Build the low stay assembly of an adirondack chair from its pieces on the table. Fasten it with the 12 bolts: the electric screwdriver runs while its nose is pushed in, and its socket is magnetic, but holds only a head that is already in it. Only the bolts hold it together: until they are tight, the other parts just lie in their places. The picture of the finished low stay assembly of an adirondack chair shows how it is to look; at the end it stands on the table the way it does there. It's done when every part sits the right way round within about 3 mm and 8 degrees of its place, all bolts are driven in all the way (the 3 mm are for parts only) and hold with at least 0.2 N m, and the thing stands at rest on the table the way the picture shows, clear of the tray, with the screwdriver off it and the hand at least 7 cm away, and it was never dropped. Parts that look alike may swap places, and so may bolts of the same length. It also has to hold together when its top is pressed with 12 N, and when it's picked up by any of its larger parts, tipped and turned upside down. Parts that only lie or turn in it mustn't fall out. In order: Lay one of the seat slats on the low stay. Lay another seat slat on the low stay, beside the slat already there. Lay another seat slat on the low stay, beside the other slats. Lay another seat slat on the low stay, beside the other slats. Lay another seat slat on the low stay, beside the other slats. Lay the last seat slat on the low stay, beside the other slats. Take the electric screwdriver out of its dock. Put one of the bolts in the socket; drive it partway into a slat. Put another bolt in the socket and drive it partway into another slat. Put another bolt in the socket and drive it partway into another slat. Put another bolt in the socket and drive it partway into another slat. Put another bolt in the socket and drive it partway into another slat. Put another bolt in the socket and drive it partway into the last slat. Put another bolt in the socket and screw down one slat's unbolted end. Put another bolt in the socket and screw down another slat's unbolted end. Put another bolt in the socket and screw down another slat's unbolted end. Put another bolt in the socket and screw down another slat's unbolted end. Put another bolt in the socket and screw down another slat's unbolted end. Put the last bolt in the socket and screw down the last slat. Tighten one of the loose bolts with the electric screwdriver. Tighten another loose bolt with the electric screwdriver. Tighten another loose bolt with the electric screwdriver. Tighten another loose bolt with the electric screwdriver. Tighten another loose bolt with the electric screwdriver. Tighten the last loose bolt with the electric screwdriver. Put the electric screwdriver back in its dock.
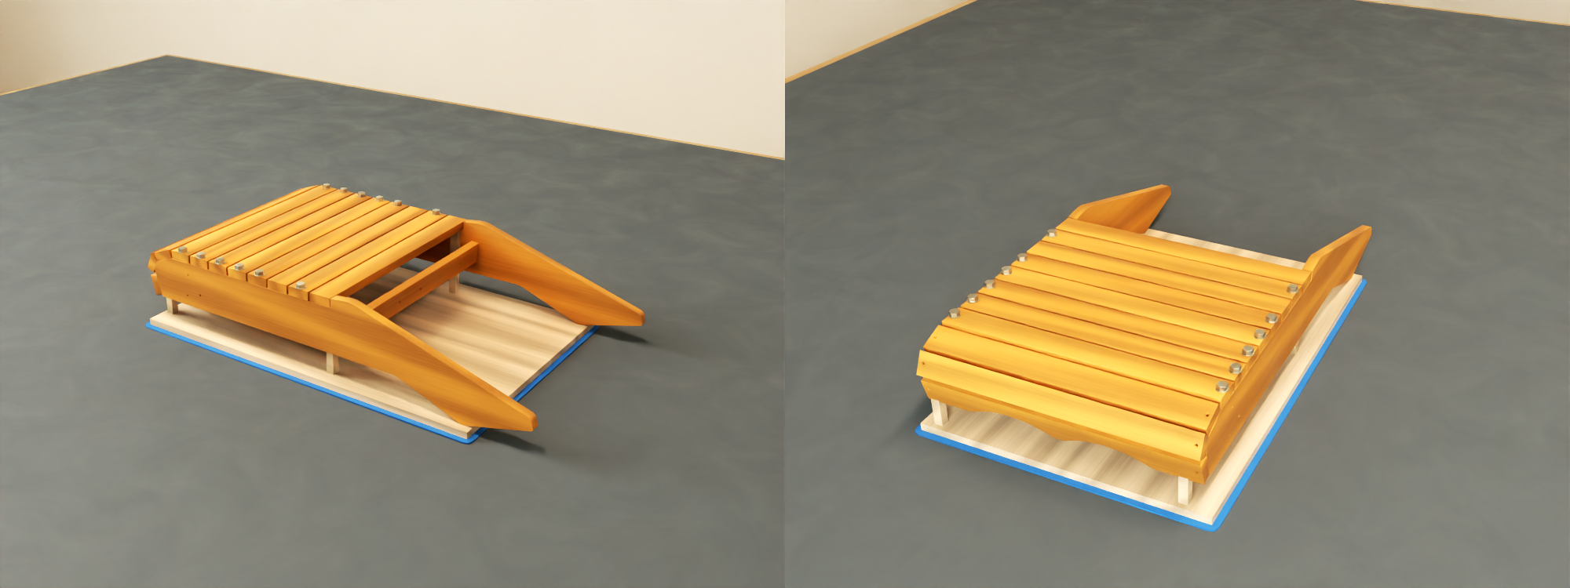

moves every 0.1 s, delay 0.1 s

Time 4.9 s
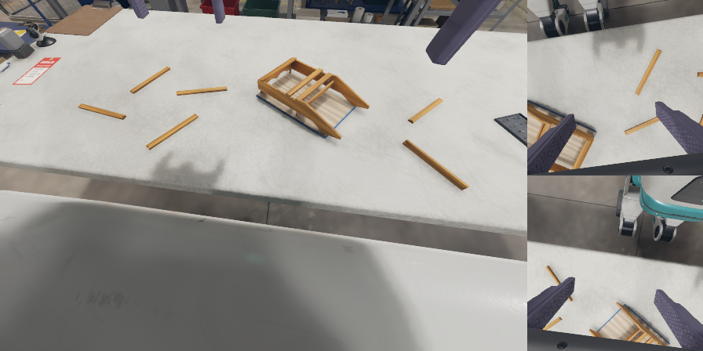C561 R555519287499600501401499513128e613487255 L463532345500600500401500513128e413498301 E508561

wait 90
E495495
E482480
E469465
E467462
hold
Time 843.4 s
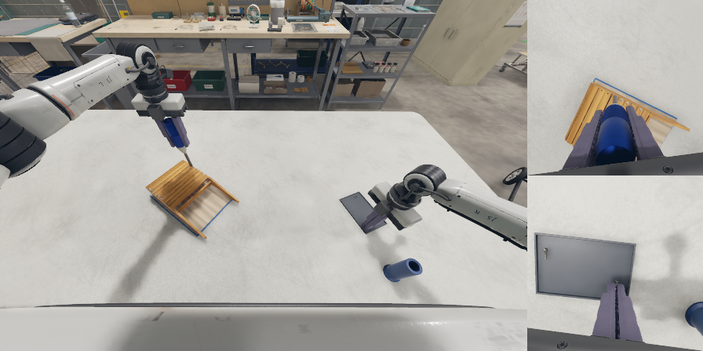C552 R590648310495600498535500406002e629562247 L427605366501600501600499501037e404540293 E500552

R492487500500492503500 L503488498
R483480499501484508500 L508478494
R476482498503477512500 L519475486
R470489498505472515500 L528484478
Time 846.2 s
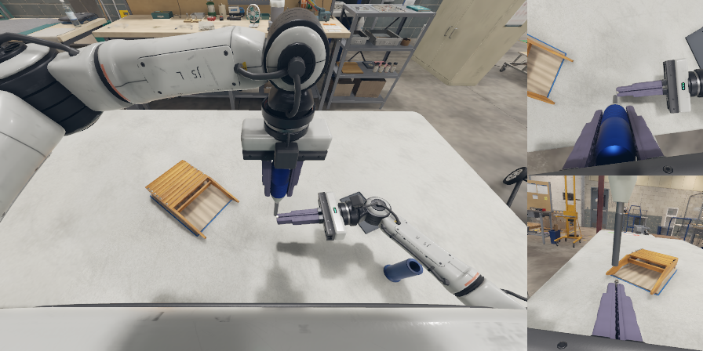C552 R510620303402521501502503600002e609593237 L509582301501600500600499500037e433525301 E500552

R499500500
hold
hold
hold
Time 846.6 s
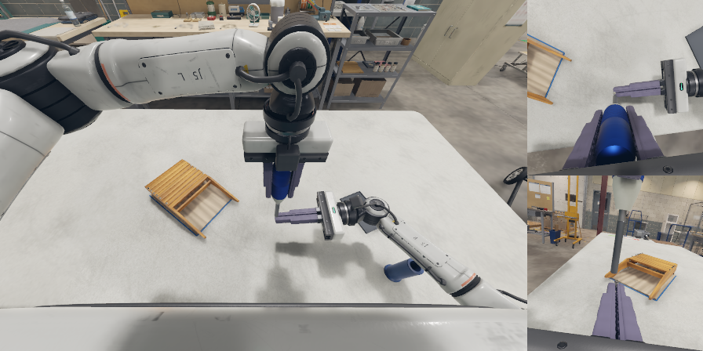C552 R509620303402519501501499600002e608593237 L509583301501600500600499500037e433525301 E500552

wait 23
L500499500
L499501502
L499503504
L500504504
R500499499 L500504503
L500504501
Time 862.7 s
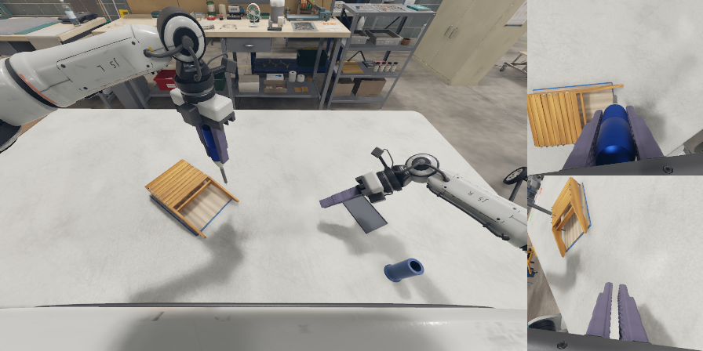C552 R549626319427568498566572524010e624568251 L467586333501600500586499449037e404530293 E500552

R527506513479522486500 L469503523500489500500
R527506513481524486500 L469503523500489500500
R527505512482525486500 L470503523501490500500
R527505512483525486500 L470503522501490500500
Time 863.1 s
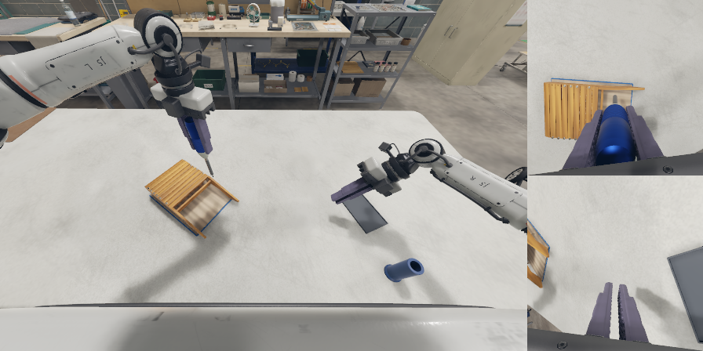C552 R561629325441581496579556477010e624564256 L454588343501600499593499464037e400531291 E500552

R527505513484526486500 L470503522500489501500
R526505513486527486500 L470504522500489501500
R526505513487528486500 L471504522501490500500
R527505512488528485500 L470503522501490500500
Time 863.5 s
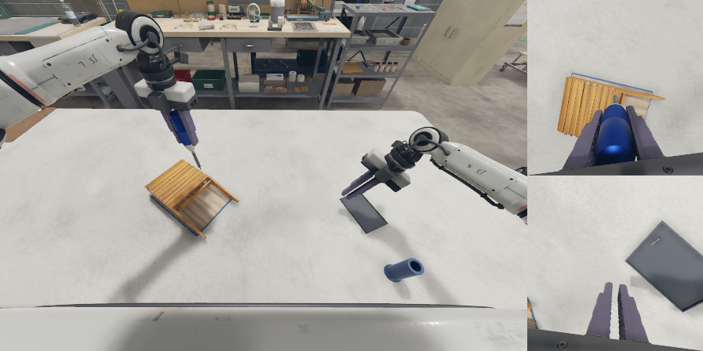C552 R573631331458591495571529436010e622562261 L440591353501600499598499480037e400532290 E500552

R528505512490529485500 L470502522501489501500
R526508511492526487500 L473503520501490501500
R520513509494520490500 L478503517501492500500
R512516505497513493500 L485504512500495500500
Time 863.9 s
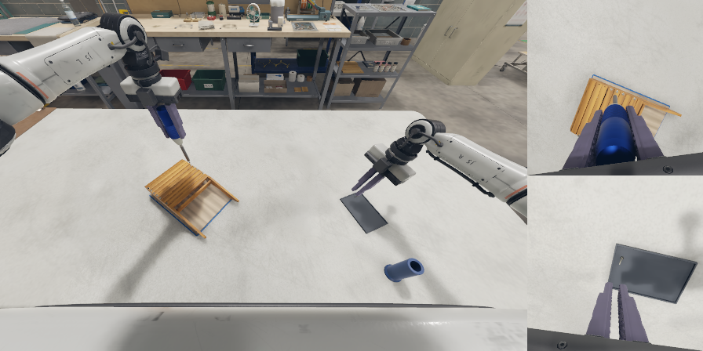C552 R585634336476597494540504409010e619561267 L427593363501600500600499495037e402532292 E500552

R505515502 L493506506500498501500
R502512500500501499500 L498506502501499501500
R500507499 L500504500
R499503500
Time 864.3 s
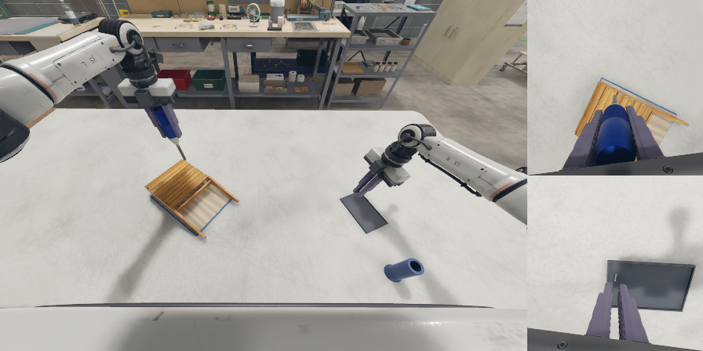C552 R589641338481598493529499404010e617562269 L423596366500600500600500500037e404533293 E500552

hold
hold
hold
hold
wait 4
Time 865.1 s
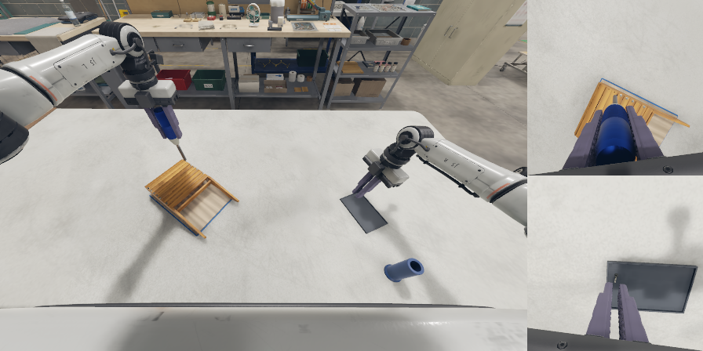C552 R589641338481598494529499404010e617563269 L423596366500600501600500500037e404533293 E500552

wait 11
L500499501
L500500502
L500502503
L499503503
L499503503
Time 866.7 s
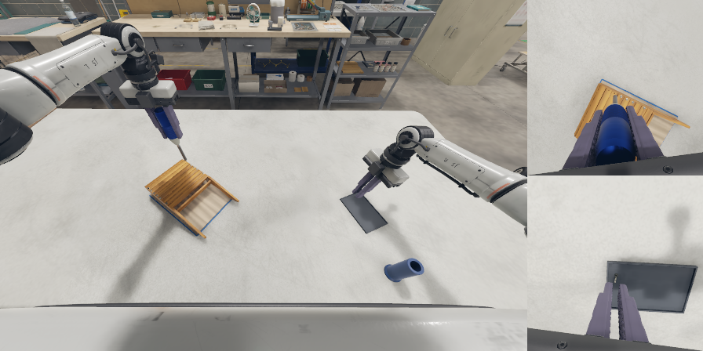C552 R589641338481598494529499404010e617563269 L423597367500600501600500500037e405534293 E500552

L499503502
L500503500
hold
L500501500
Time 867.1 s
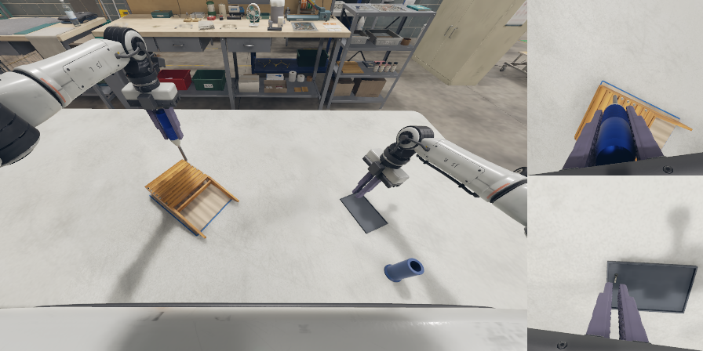C552 R589641338481598494529499404010e617563269 L423599368500600501600500500037e406535294 E500552

L500501500
L500501500
hold
hold
